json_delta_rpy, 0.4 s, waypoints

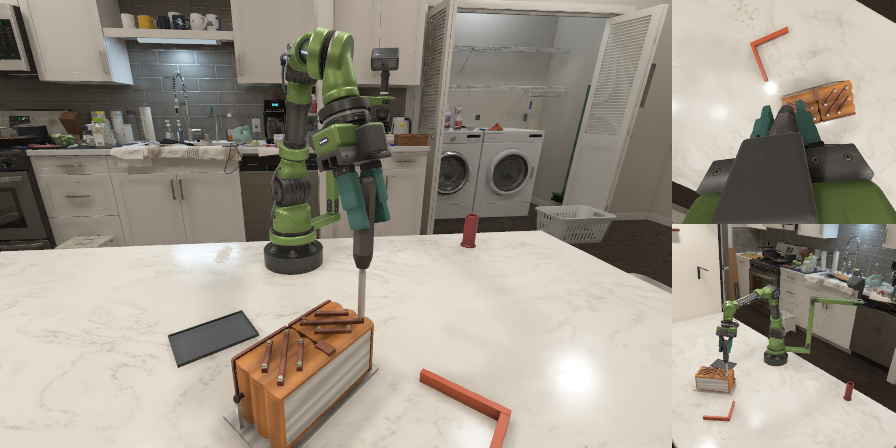R 406 -240 281, 35 -5 -94, -15 -99 0, 33. Camera 634 -599 417, -59 74 -33, 78 62 0

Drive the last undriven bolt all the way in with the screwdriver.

{"arm": {"position": {"x": -0.4, "y": 0.9, "z": -5.1}, "rotation": {"roll": -0.2, "pitch": 0.4, "yaw": 0.0}, "grip": 0.01}}
